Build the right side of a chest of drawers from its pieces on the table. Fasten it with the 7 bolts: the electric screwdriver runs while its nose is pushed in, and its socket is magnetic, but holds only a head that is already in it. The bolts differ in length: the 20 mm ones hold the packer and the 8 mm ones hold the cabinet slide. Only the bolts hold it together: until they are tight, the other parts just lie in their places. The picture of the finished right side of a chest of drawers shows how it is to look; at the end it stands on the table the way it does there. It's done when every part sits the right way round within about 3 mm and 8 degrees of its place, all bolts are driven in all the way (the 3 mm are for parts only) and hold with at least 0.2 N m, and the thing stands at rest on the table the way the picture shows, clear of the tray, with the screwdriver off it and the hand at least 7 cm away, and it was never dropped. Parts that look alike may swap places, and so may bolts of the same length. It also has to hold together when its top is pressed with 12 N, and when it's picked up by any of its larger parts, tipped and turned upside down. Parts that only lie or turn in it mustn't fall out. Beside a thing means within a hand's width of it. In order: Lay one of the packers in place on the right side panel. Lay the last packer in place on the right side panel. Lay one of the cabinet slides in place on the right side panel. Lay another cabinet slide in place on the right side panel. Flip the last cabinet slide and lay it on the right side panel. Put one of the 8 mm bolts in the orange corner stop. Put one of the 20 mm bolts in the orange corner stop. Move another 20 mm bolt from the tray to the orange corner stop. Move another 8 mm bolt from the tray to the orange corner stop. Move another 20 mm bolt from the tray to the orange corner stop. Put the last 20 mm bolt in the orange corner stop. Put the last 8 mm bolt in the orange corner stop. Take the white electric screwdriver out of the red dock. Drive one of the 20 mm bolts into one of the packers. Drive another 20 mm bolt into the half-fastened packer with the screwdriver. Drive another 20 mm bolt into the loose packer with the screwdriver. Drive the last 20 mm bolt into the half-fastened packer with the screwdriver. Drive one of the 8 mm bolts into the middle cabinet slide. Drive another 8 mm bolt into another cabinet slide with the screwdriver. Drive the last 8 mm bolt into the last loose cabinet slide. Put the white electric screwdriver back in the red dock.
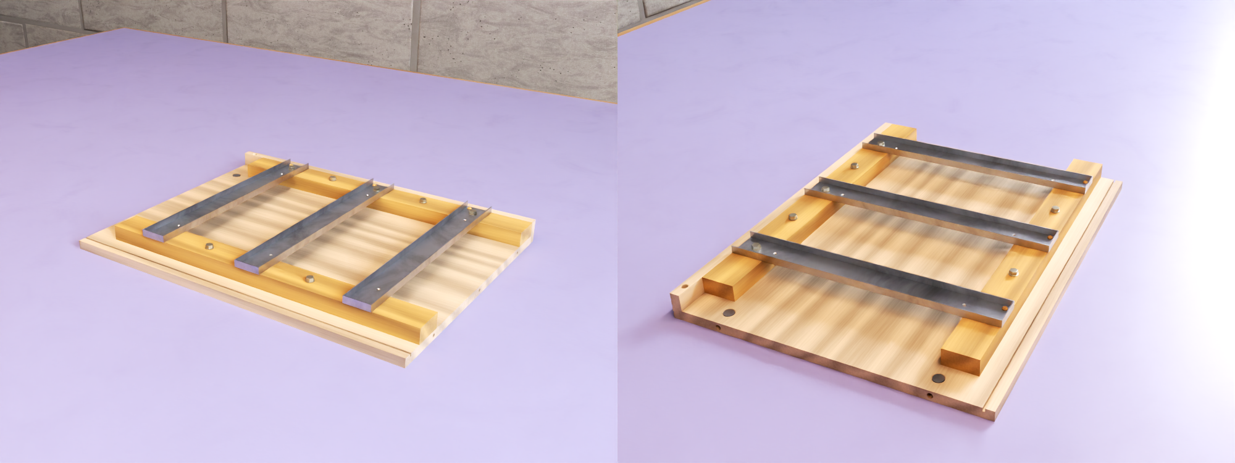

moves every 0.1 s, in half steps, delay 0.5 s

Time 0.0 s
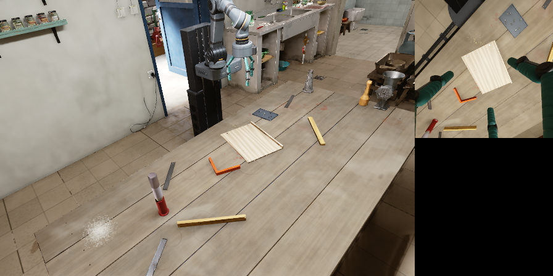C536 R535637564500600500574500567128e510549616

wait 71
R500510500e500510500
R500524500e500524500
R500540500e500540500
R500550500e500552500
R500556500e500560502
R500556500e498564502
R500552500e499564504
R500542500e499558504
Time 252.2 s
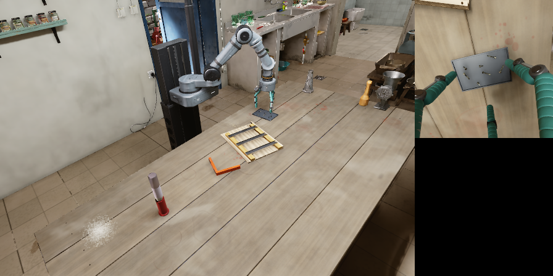C536 R579712616500600500404500529109e544591617

R504500483500546500460
R505500485498544500460
R507498484498544500461
R507498484500544500500
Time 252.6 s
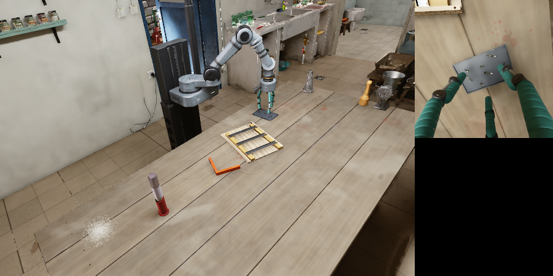C536 R580712615500600500411500545077e544591616

R504498483500544500500
R504498483500544498500
R505498485500544498500
R505498485500544500500
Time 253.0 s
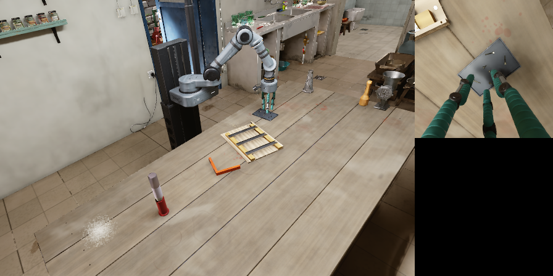C536 R581711610500600500433500575036e544592614

R507498484500546500500
R507498484500544500500
R505498485500540500500
R504500489500534500500
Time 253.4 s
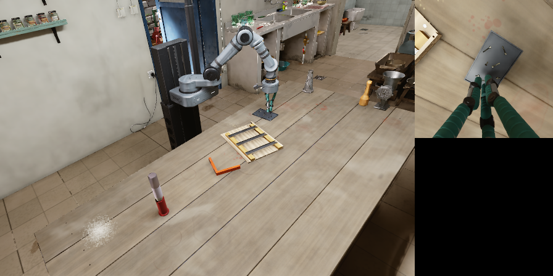C536 R582711607500600500459500591011e544592612

R502500491500526500500
R501500496498514500500
hold
R500500500500500500500
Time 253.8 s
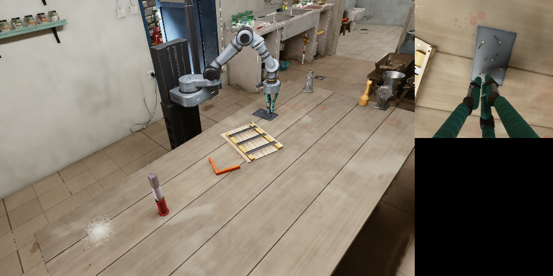C536 R583710603500600501495499600011e545593610

hold
hold
hold
hold
